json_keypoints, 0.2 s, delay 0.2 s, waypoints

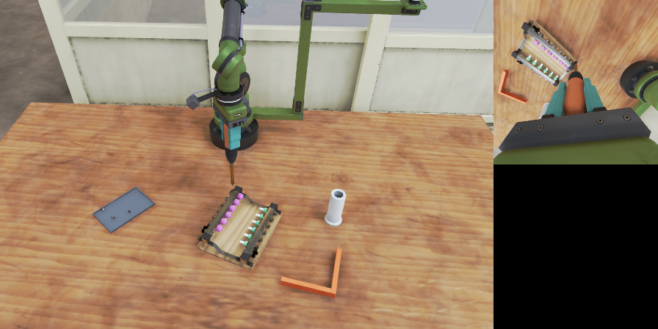R 302 20 228, 0 0 -100, -87 -50 0, 32. Camera 1109 109 884, -74 -4 -68, -6 100 0
{"arm": {"points": [302.4, 20.6, 347.9, 324.7, 33.4, 227.9, 279.9, 7.4, 228.0]}}

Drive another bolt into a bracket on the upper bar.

{"arm": {"points": [301.1, 21.3, 345.9, 316.7, 29.2, 225.9, 285.9, 11.5, 226.0]}}
